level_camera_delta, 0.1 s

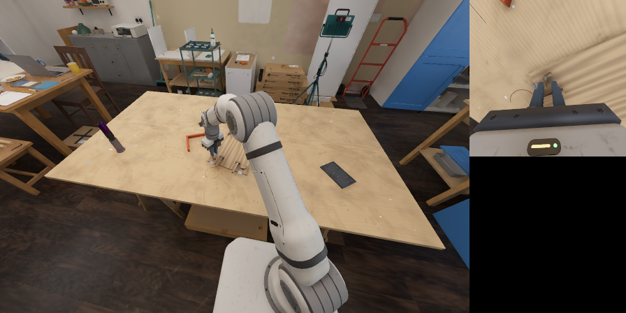R -114 623 591, -4 100 2, 67 1 74, 15. Base. Head 10 48. Camera 675, 0 74 67, 100 0 0

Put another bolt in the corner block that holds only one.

R527497496500480503497 B500500500
